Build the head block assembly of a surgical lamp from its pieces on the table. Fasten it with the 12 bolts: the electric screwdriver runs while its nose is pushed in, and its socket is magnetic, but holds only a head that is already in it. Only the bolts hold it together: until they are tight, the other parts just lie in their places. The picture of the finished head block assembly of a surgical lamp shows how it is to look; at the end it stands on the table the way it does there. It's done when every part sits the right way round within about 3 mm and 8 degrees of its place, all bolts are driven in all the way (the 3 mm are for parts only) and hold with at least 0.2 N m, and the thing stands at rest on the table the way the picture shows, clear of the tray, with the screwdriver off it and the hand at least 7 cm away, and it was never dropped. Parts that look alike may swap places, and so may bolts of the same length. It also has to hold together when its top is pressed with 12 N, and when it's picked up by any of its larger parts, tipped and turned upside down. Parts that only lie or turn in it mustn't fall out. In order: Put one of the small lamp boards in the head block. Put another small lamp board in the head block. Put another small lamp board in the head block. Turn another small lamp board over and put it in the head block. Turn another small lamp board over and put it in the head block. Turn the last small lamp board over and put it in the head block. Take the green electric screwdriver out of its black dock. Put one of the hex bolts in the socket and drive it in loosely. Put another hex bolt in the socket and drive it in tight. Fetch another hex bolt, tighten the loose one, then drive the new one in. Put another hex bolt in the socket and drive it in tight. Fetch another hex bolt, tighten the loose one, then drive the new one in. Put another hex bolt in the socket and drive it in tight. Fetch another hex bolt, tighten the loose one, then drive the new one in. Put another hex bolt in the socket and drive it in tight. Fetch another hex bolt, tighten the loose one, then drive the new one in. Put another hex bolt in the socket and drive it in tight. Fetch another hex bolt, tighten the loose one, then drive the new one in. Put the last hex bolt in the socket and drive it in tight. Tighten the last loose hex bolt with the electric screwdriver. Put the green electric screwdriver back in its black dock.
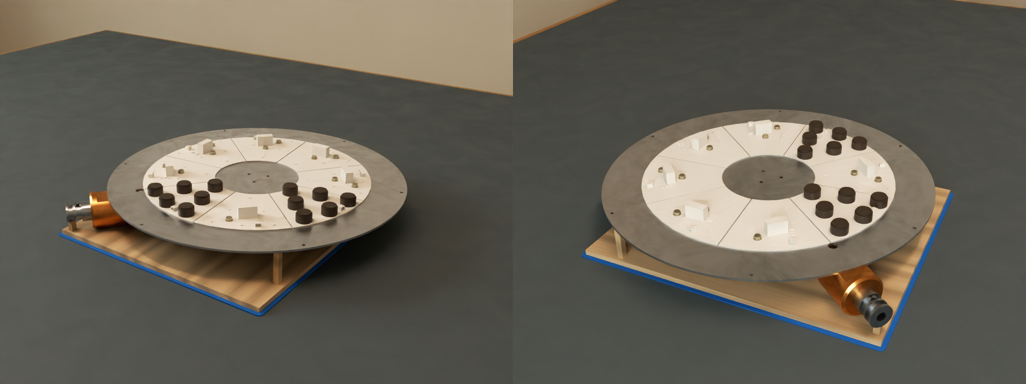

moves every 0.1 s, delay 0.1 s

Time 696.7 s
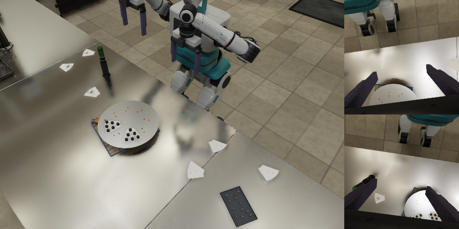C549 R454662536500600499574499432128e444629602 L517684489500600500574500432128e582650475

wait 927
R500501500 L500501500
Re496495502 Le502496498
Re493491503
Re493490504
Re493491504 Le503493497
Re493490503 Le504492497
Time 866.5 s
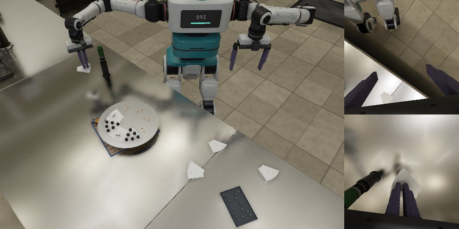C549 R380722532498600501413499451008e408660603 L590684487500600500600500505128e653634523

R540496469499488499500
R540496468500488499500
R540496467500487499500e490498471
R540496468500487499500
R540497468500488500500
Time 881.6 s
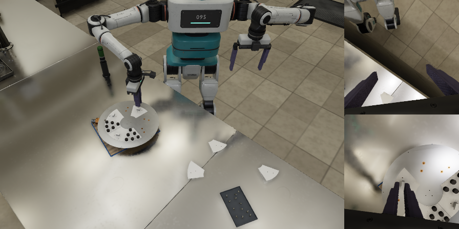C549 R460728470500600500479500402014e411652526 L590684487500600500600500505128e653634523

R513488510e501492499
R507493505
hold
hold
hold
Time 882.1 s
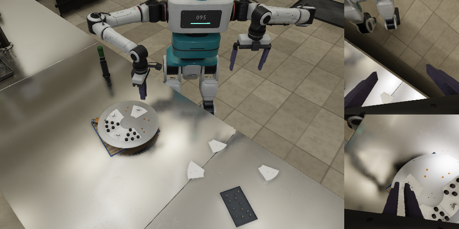C549 R466722474500600500479500402014e411649525 L590684487500600500600500505128e653634523

hold
hold
R501500500 B500500504
R504500498500499500500 L504500502500499500500 B500500512
R510500494500497500500 L509500505500497500500 B500500524
R516500491500496500500 L513500508500496500500 B500500535
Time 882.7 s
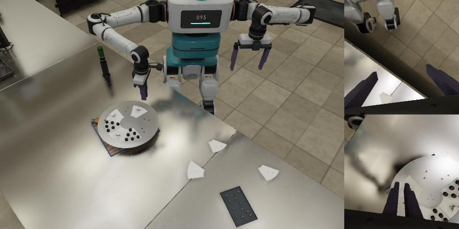C549 R468722473500600501481501402014e413649523 L592684488500600500600500507128e655634526

R518500491500496500500 L514500510500496500500 B500500545
R518500492500496500500 L514500510500496500500 B500500553
R517500493499496500500 L512500511500496500500 B500500561
R516500495499496500500 L510500510500496500500 B500500567
R514500497500496500500 L509500509500497500500 B500500572
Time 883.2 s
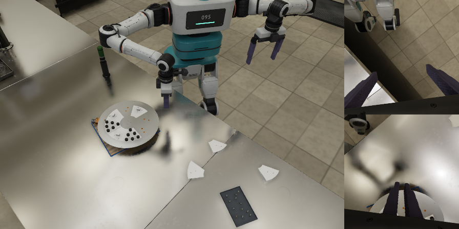C549 R499722459500600501507501400014e433648494 L615684506500600500595500533128e667636556

R512500498 L507500508501498500500 B500500575
R509500499500498499500 L504500506501498500500 B500500576
R505500499 L502500504 B500500576
B500500574
R499499500 L499500499 B500500570
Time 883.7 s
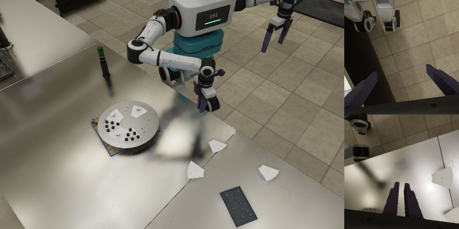C549 R542722454500600501540501408014e468649467 L636684536500600501579500562128e670637599

R495500500499501500500 L498500496500501500500 B500500565
R491500498499502500500 L498500493500502500500 B500500558
R488500497500503500500 L497500490500502500500 B500500550
R486500497500503500500 L497500488500503500500 B500500541
R484500496500504500500 L497500486500504500500 B500500531
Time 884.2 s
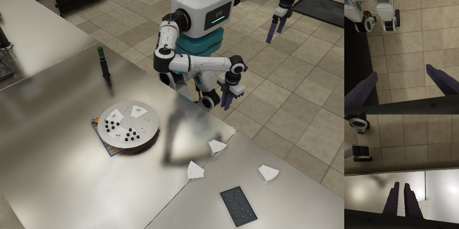C549 R570722458500600500559500419014e495649454 L643684558500600500564500577128e662637628

R482500495500504500500 L496500484500504500500 B500500520
R480500494500504500500 L496500483500504500500 B500500509
R480500494500505500500 L496500483500505499500e501494484 B504500502
R484500495500504500500 L497500486500504499500 B511500500
R491501496501502500500 L499500490500502500500 B521500500
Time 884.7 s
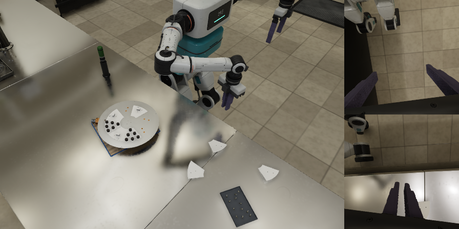C549 R568722458500600500557500418014e493649452 L643684557500600500565500576128e661635627

R496501498 L500501495500501501500 B531500500
R499501499500501501500 L501501497 B539500500
B547500500
R500500500500500500500 B553500500
B558500500
